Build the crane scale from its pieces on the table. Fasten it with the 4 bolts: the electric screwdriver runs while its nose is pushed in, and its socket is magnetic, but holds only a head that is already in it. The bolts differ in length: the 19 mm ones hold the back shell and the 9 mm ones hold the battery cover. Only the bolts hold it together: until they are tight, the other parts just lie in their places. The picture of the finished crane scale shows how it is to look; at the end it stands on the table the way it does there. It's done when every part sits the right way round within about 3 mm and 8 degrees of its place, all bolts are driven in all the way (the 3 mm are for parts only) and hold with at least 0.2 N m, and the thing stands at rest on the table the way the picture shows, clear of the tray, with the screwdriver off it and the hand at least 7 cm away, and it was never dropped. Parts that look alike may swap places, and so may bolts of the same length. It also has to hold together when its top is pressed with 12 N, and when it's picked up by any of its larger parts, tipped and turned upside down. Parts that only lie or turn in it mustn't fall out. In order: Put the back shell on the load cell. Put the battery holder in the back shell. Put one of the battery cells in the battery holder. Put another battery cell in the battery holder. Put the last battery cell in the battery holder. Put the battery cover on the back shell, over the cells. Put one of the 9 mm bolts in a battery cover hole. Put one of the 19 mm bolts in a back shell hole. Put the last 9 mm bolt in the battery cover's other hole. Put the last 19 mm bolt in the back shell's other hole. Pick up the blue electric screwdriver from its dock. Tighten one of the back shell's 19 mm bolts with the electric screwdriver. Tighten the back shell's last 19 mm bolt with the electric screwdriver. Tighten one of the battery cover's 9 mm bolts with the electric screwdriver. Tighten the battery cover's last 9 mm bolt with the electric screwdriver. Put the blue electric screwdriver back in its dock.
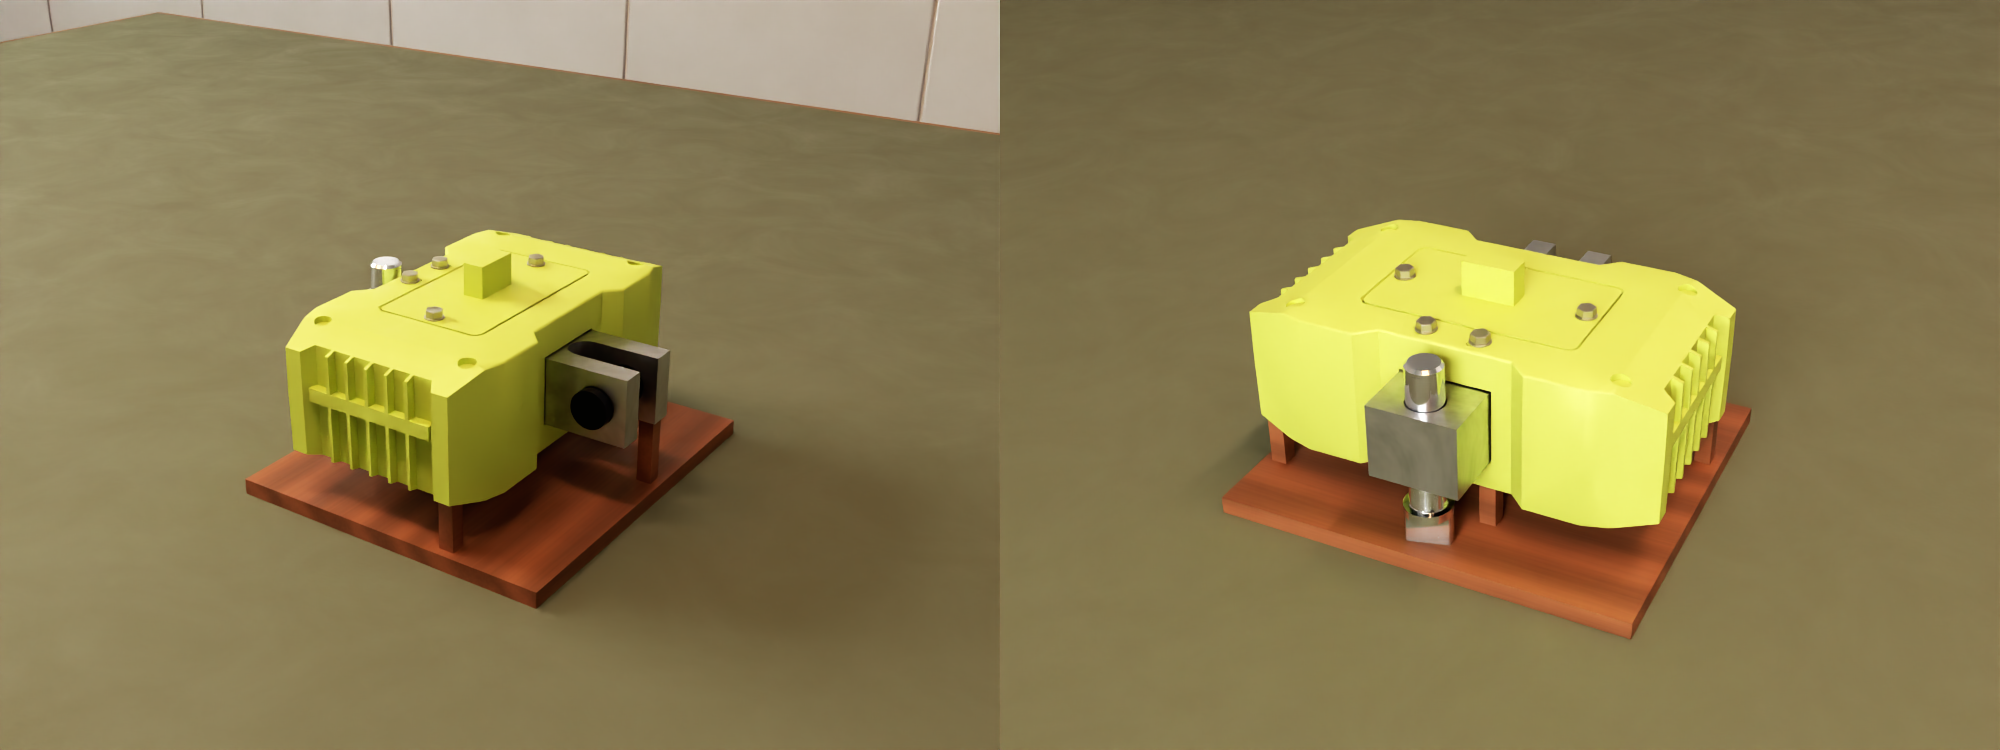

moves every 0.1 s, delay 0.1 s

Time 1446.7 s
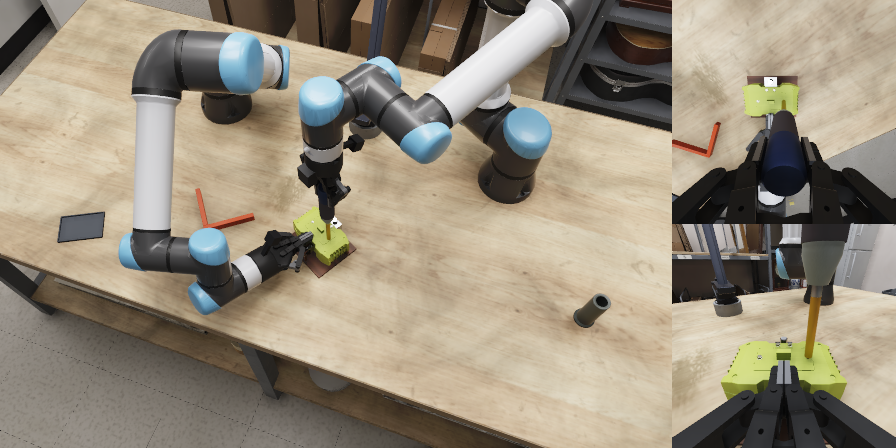C559 R480781415575521563565500424000 L492737415501600499565499424035

hold
L500504500
hold
hold
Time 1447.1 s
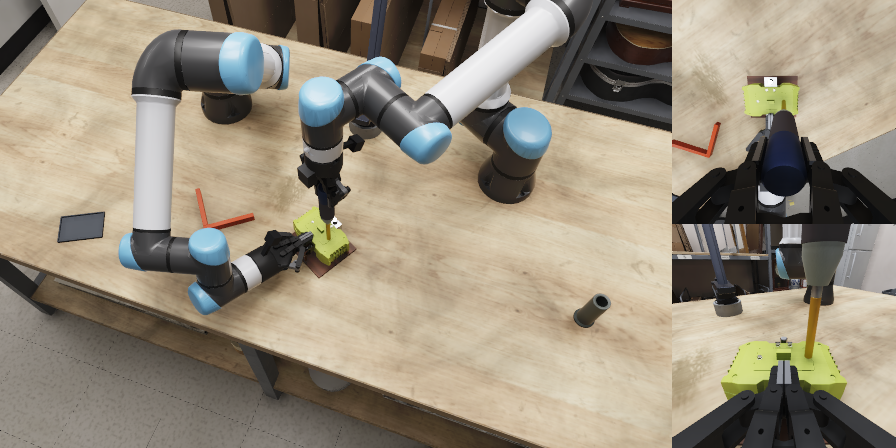C559 R480781415575521563565500424000 L492737415501600499565499424035

hold
hold
hold
L500504500
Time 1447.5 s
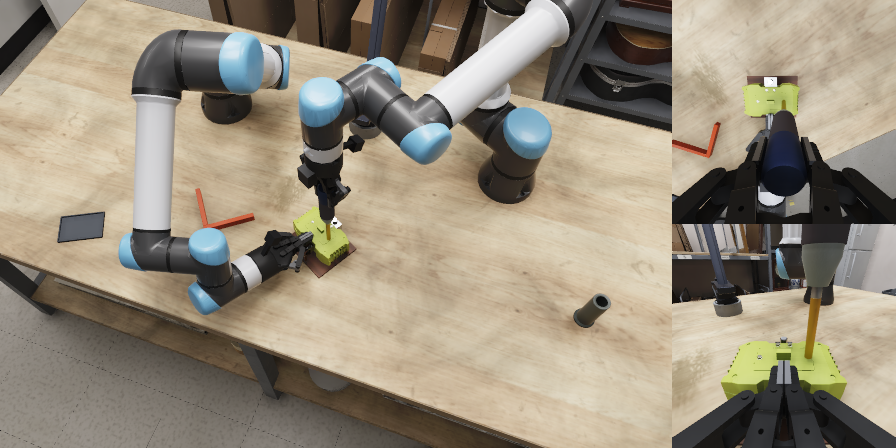C559 R480781415575521563565500424000 L492737415501600499565499424035

hold
hold
hold
hold
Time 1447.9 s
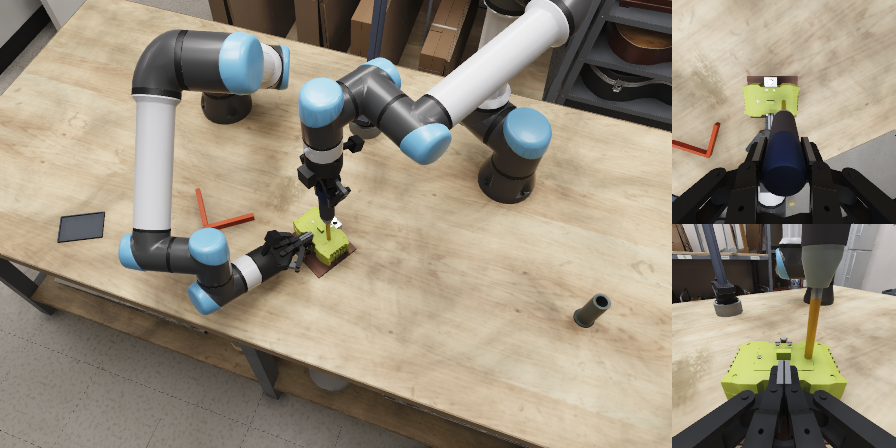C559 R480781415575521563565500424000 L492737415501600499565499424035

hold
hold
hold
L500504500
